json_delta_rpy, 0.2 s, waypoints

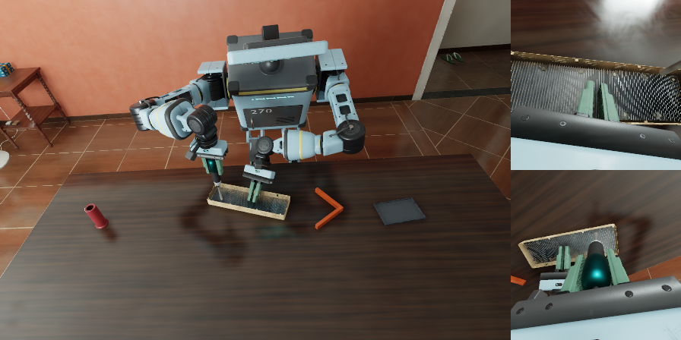R 510 -219 193, 1 0 -100, -27 -96 -1, 34. L 509 -100 29, 64 -31 -70, -44 -90 0, 9. Base. Camera 1240 -22 887, -72 -5 -69, 0 100 -8

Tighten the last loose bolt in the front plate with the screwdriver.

{"right": {"position": {"x": -8.3, "y": -23.1, "z": 5.8}, "rotation": {"roll": 0.0, "pitch": 0.2, "yaw": 0.0}, "grip": 0.18}, "left": {"position": {"x": -0.3, "y": 0.4, "z": -5.9}, "rotation": {"roll": 0.3, "pitch": 0.6, "yaw": 0.0}}}
